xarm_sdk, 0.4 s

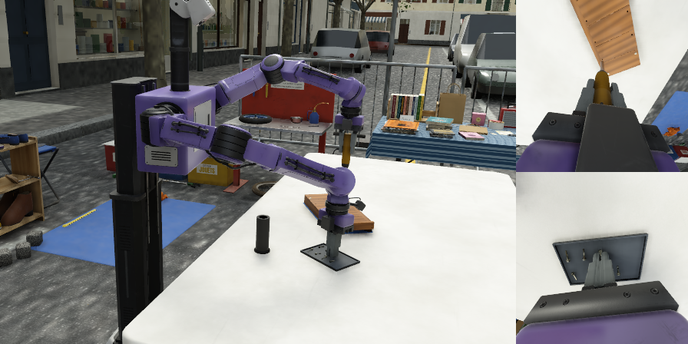R 596 -251 776, -2 -4 -100, 79 -61 1, 2. L 613 172 985, -1 0 -100, -98 19 1, 29. Base. Camera 610 -1597 1392, -17 95 -28, 98 19 3
right.set_servo_cartesian([596.1, -250.7, 775.6, 179.7, 2.3, 52.6])
right.set_gripper_position(17)
left.set_servo_cartesian([613.0, 172.1, 985.4, 179.7, 0.0, -101.0])
left.set_gripper_position(266)
base.move(0.0, 0.0, 0.0)

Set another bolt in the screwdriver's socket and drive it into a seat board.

right.set_servo_cartesian([595.9, -250.8, 775.4, 179.7, 2.4, 52.6])
right.set_gripper_position(0)
left.set_servo_cartesian([613.2, 172.1, 989.9, 179.7, 0.1, -100.9])
left.set_gripper_position(0)
